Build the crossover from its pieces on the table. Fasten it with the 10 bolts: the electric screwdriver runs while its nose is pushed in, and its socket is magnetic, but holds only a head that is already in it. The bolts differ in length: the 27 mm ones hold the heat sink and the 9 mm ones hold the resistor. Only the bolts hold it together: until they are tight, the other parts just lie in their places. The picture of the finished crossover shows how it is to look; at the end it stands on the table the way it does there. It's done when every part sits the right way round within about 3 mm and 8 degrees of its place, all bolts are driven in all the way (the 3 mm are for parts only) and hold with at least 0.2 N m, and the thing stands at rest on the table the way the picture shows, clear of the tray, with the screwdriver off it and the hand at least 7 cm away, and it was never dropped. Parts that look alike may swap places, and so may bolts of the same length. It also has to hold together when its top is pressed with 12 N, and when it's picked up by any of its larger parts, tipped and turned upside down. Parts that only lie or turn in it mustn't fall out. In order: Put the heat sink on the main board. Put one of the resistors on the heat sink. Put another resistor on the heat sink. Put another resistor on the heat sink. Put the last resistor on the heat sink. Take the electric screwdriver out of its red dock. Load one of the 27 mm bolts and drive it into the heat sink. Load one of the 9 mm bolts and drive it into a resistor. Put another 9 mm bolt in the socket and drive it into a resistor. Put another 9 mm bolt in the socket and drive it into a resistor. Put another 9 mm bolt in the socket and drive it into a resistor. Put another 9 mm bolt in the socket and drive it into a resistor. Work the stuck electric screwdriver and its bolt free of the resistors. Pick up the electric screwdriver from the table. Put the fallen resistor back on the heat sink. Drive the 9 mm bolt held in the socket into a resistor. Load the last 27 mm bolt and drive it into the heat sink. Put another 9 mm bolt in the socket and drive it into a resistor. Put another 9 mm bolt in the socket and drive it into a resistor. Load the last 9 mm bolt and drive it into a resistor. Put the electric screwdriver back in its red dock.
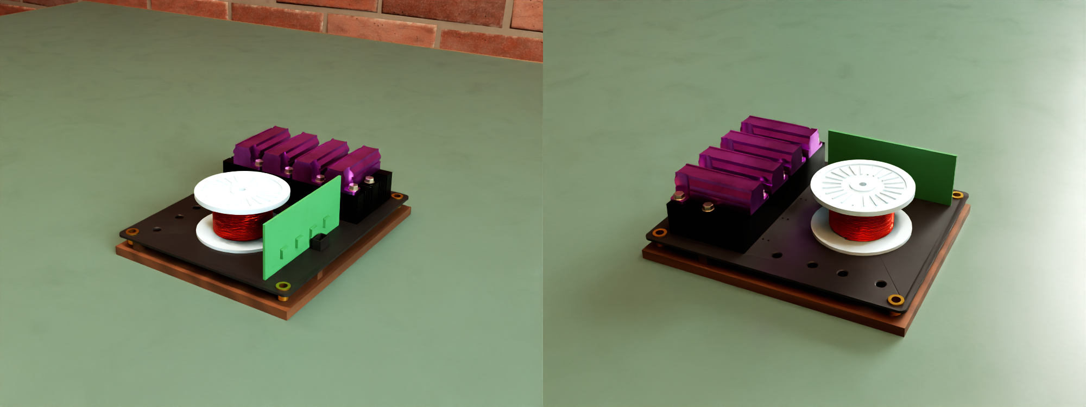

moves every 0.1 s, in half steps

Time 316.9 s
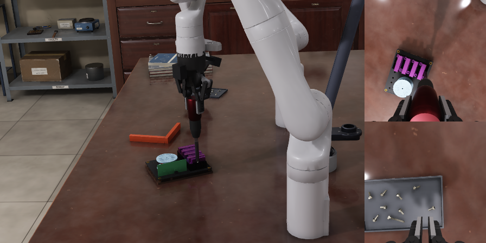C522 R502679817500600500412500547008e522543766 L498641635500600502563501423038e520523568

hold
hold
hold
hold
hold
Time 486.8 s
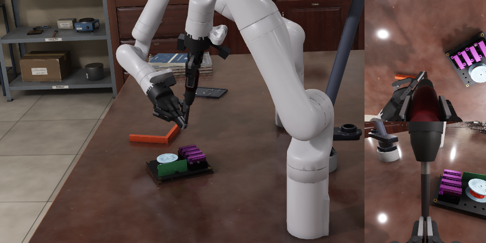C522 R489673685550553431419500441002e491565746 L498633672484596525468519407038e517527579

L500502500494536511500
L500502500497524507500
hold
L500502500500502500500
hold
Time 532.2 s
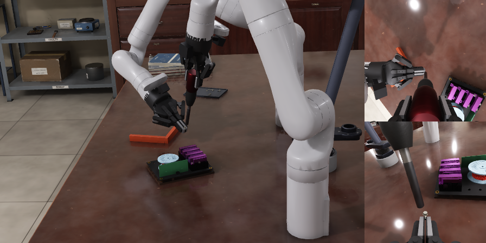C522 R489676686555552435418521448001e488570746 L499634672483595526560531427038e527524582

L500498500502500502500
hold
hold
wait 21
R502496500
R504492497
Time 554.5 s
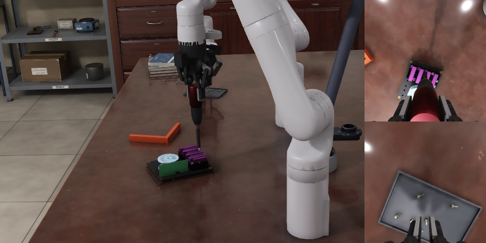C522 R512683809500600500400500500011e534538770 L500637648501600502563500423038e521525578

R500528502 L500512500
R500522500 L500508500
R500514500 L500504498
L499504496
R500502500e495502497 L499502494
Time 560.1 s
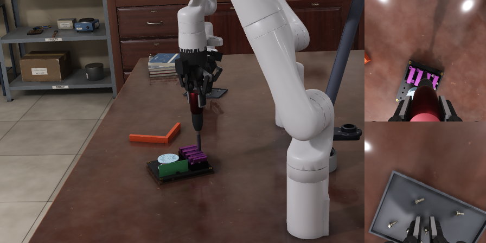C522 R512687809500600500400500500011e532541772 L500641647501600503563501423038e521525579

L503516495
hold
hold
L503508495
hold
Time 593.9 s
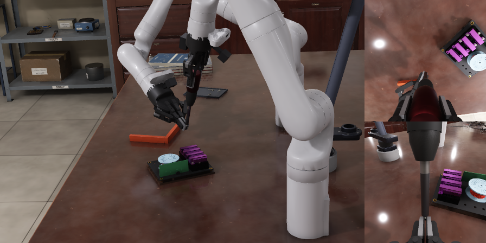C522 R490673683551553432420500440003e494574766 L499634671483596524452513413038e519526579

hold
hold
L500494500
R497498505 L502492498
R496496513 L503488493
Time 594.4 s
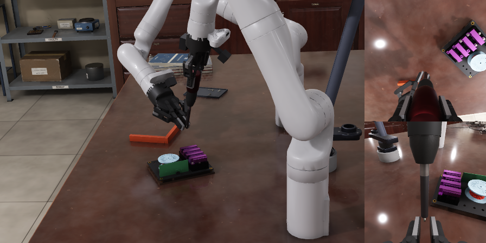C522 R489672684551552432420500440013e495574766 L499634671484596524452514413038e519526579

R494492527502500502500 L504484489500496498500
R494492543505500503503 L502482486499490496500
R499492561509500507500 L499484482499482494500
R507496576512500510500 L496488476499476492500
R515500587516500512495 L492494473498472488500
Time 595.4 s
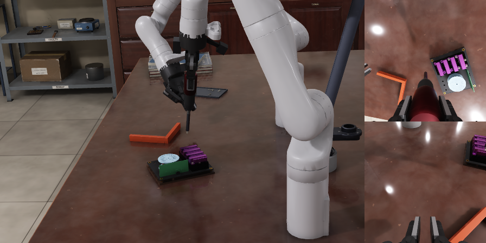C522 R495673721540574446421498439014e515555775 L497632660490598516495516401038e521524575

R525508599519498515500 L490504475497466490500
R525508597520498513500 L488506474497464490500
R526508601520498513500 L488504474495464491500
R524506604518498513500 L488502474495464491500e490504500
R524506602519498515500 L490502473495466491500
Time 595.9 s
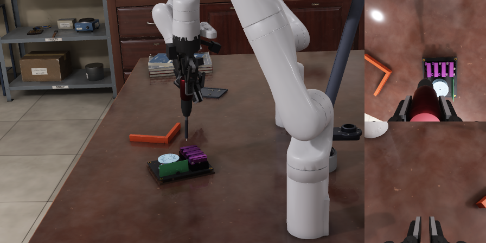C522 R502675748530586459422498438011e529547778 L494633653495599510528511405038e521524575

R525504597521498515500e548468495 L490504471493466491500
R527504599521498515500 L490504473493464493500
R525504599521498515500 L490504475493466493500
R526504601520498513500 L490502477495470495500
R523504600518498513500 L491502481495476495500
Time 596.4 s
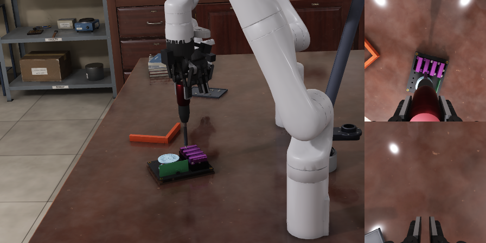C522 R509676776517596477423498436011e542540778 L491634646500600503558503418038e520525576

R526504601519498515500 L494502487495482497500
R526508601521498515500e550492513 L497500492498488498500
R523506600520498513500e556498520
R521504596520498513500e560504525 L500498498
R519504586518498513500
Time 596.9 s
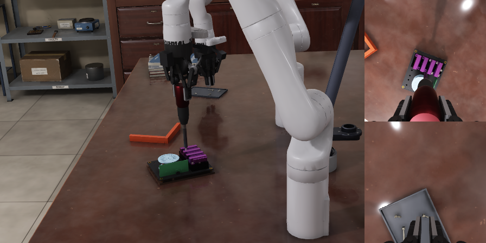C522 R515678802505600493425499434011e556539783 L490635644501600502563501423038e519525576

R516506568514498510500e543506518
R511506549509500507500
R506504529507500505500e522506511
R504502514
hold
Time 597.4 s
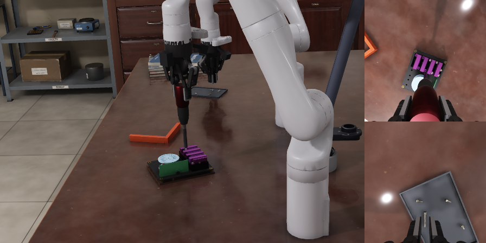C522 R518679811500600499425500434011e564541787 L490635644501600502563501423038e519525576

R498500500
hold
hold
hold
hold
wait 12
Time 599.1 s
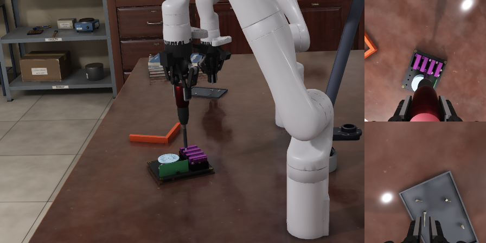C522 R518679811500600500425500434011e564541787 L490635644501600502563501423038e519525576

hold
hold
hold
hold
hold
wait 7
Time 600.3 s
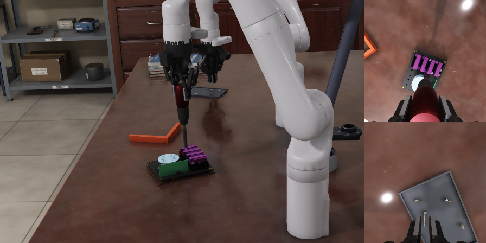C522 R518679811500600500425500434011e564541787 L490635644501600502563501423038e519525576

hold
hold
hold
hold
hold
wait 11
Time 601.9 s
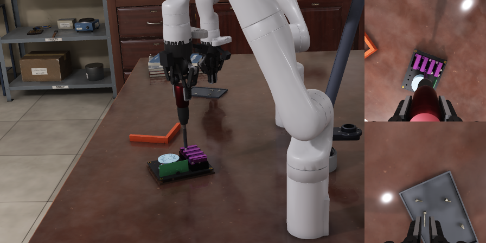C522 R518679811500600500425500434011e564541787 L490635644501600502563501423038e519525576

hold
R500504500 L500502500
R498518500 L502512498
R500532500 L504520497
R500536500500502500500 L502520498
R501530504 L500514500
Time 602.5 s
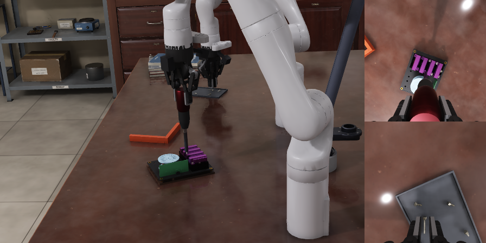C522 R517684812500600500425500434011e562543790 L491638644501600502563501423038e519525577

R500522502 L500510500
R500516500 L500504502
L500506502
L503502504
L498500502
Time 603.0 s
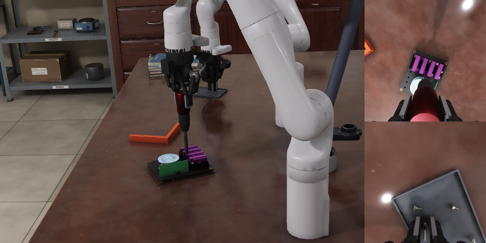C522 R517687812500600500425500434011e560545791 L491640644501600502563501423038e518526577

L496500501
L495500497
L501500496
L506500499
L505500503
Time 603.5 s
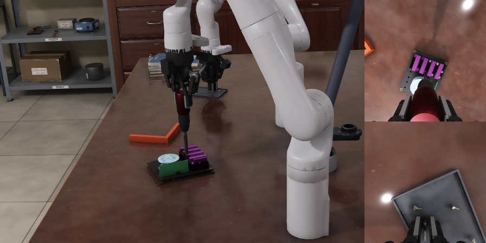C522 R517687812500600500425500434011e560545791 L491640644501600502563501423038e518526577

L499500504
L496502503
L500506500
L502508498
L500508498
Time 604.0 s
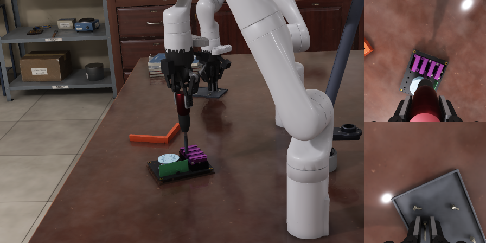C522 R517687812500600500425500434011e560545791 L491640644501600502563501423038e518526578

L496506499
L497508496
L501508494
L504506497
L504506501
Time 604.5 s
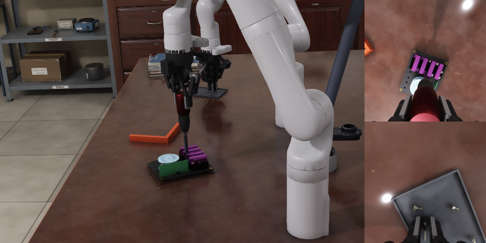C522 R517687812500600500425500434011e560545791 L491640644501600502563501423038e518526577

L500508502
L496506503
L496506501
L502506498
hold
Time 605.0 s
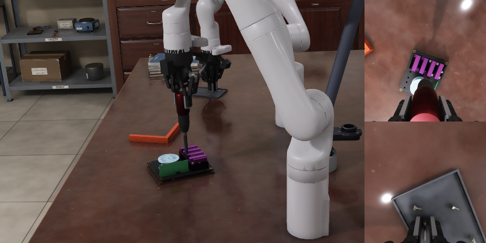C522 R517687812500600500425500434011e560545791 L491641644501600502563501423038e518526578

hold
hold
hold
hold
hold
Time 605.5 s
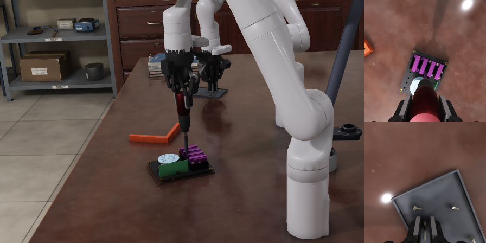C522 R517687812500600500425500434011e560545791 L491640644501600502563501423038e518526578

hold
hold
hold
hold
L500502500
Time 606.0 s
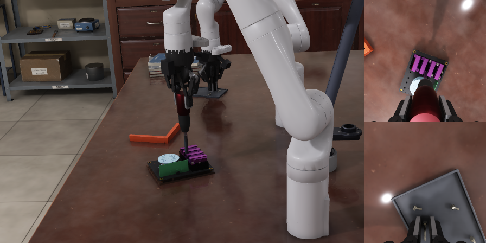C522 R517687812500600500425500434011e560545791 L491641644501600502563501423038e518526578

L500494500
L502490498
L500494500
L499496504
L499502506
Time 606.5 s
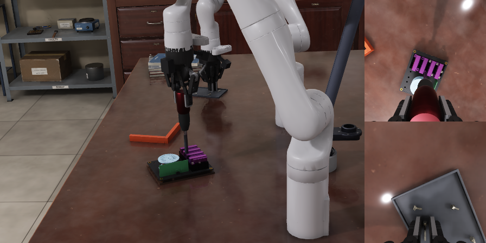C522 R517687812500600500425500434011e560545791 L491639644501600502563501423038e518526577

L498504502
L497500496
L499500494
L503500495
L506502501
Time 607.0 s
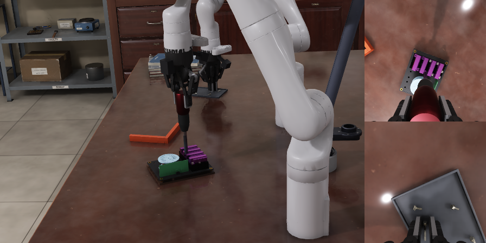C522 R517687812500600500425500434011e560545791 L491640644501600502563501423038e518526577

L505502503
L501502504
L494502501
L493502497
L497502492
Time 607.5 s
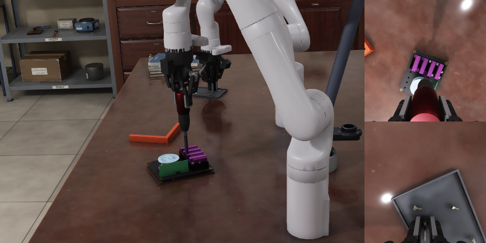C522 R517687812500600500425500434011e560545791 L491640644502600502563500422038e518526578

L503502495
L508502501
L507504505
L502508502
L498510500
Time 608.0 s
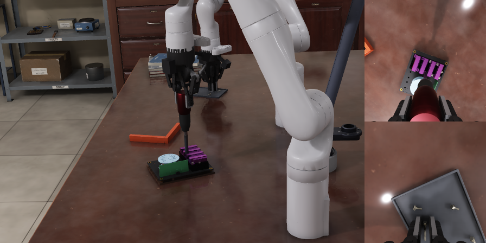C522 R517687812500600500425500434011e560545791 L491640644500600502563501423038e519526578

L496508499
L496504499
L497504496
L501506496
L504506499
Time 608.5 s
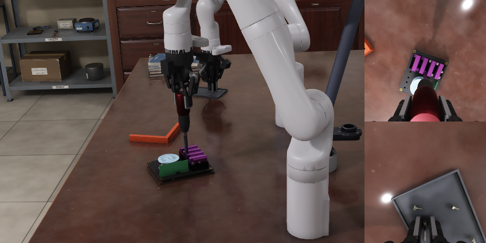C522 R517687812500600500425500434011e560545791 L491641644501600502563501423038e518526577

L505504503
L499506504
L496506503
L498508498
hold
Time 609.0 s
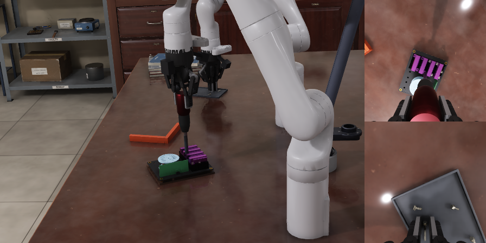C522 R517687812500600500425500434011e560545791 L491641644501600501563500423038e518526578

L502506498
hold
hold
hold
hold
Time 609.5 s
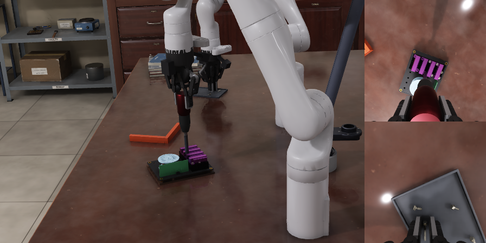C522 R517687812500600500425500434011e560545791 L491641644502600502563501423038e518526578

hold
hold
hold
hold
hold
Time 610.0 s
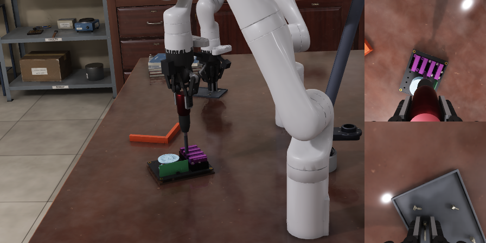C522 R517687812500600500425500434011e560545791 L491641644501600502563500423038e518526578

L500502500
L502494500
L502490500
L498494502
L494496503
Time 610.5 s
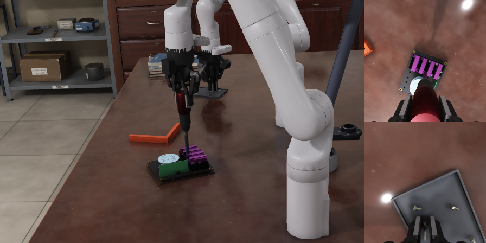C522 R517687812500600500425500434011e560545791 L491640644501600502563501423038e519525577

L494500503
L496502499
L497500496
L501498496
L504498497
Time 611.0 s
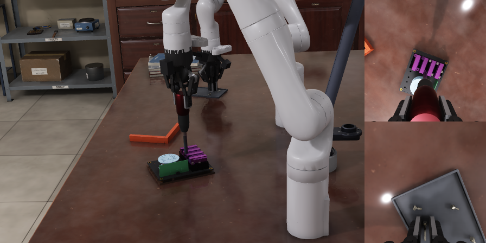C522 R517687812500600500425500434011e560545791 L490640644501600502563501423038e518526577

L506498501
L505500505
L503500506
L499500506
L497500505
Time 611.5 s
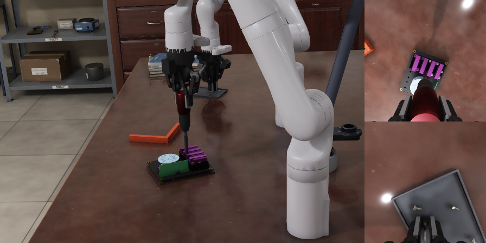C522 R517687812500600500425500434011e560545791 L491640644500600501563501423038e519526578

L494500503
L494500499
L495498495
L501498494
L505498495
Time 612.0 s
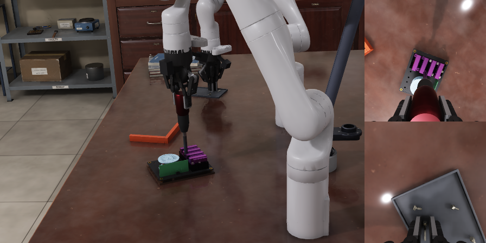C522 R517687812500600500425500434011e560545791 L490640644502600502563501423038e518526578

L508496499
L507498503
L505498505
L501500508
L497498507e486506500
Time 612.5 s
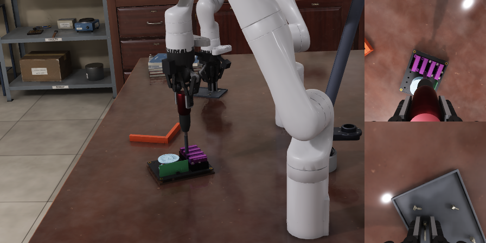C522 R517687812500600500425500434011e560545791 L491640644500600502563501423038e519526578

L492498503
L494500499
L502504498
L506504499502500500500
L500500500
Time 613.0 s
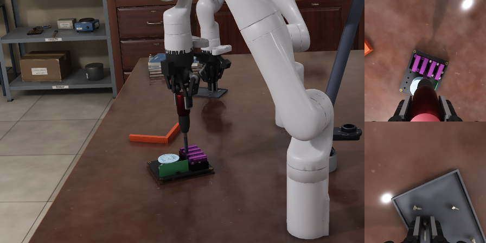C522 R517687812500600500425500434011e560545791 L491641644501600502563501423038e517526578

hold
L499500496
hold
L504502499
L503502504
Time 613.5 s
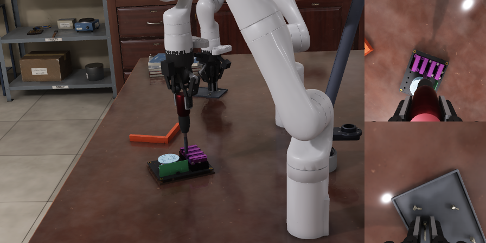C522 R517687812500600500425500434011e560545791 L491641644501600502563501423038e518526577

L499502504
L496502503
L498502498
L502502498
hold
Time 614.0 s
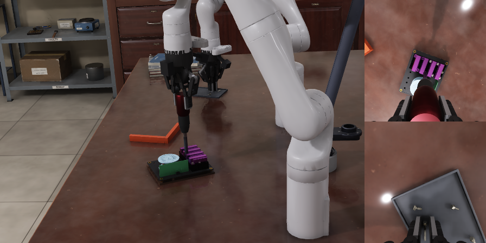C522 R517687812500600500425500434011e560545791 L491641644501600502563501423038e517526578

hold
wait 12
L500500500
L500500498
L499500494
L501500494
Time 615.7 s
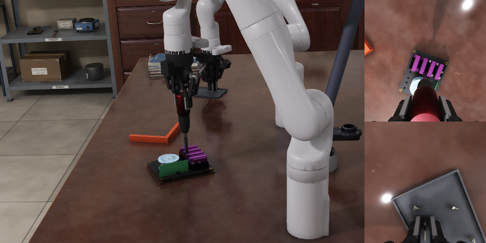C522 R517687812500600500425500434011e560545791 L491641644501600503563501423038e517526577

L504502497
L505502503
L503502506
L497502505
L496502499
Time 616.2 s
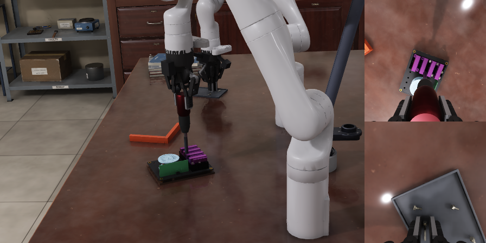C522 R517687812500600500425500434011e560545791 L491641644501600502563500423038e518526578

L499502496
L503502495
L506500501
L505502505
L503502504
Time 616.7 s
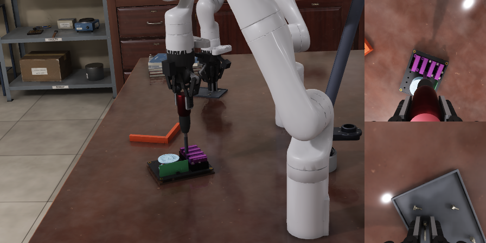C522 R517687812500600500425500434011e560545791 L491641644500600502563501423038e518526577

L498502500
hold
hold
hold
hold
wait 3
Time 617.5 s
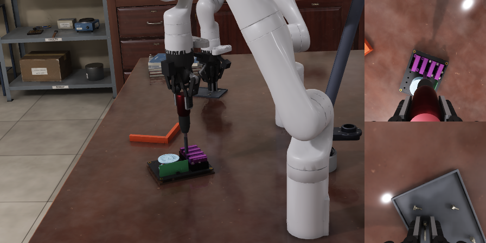C522 R517687812500600500425500434011e560545791 L491641644501600502563501423038e518526577

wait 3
L502508500
L504514497
L504516497
hold
L500510498
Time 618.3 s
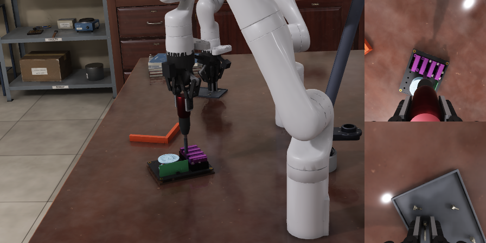C522 R517687812500600500425500434011e560545791 L491643644500600502563502423038e518526578

L499506496
L501506496
L505506495
L506506499
L504506501
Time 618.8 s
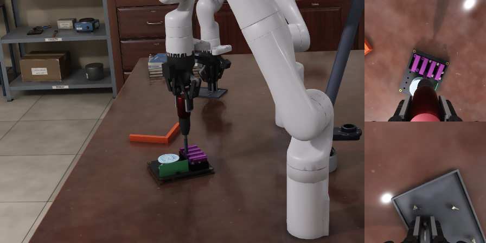C522 R517687812500600500425500434011e560545791 L491643643500600503563502423038e518526577

hold
L502506498
L500498498
L500490500
L500490502
